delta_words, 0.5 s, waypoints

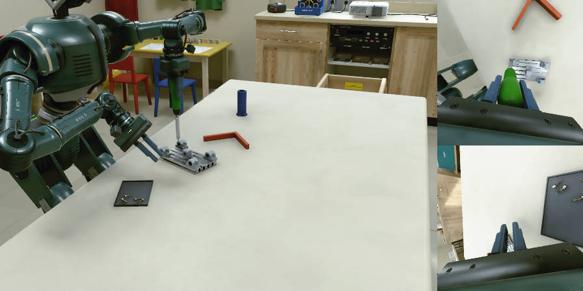R -188 575 1268, 69 71 -13, -71 66 -24, 12. L -149 464 1538, 0 100 0, 62 0 -78, 36. Base. Camera 682, 0 39 92, 100 1 0

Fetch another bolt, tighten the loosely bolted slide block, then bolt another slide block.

R left 25 down 8 near 31 tipaway 17 cw 27 tipleft 12 L up 1 tipaway 0 close 10
